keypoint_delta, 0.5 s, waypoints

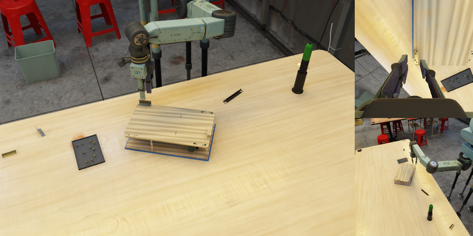R -151 825 1036, 0 100 0, -21 0 -98, 30. Base. Camera 1713, -2 68 73, 100 3 0

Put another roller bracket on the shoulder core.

R668505579494497537520501473
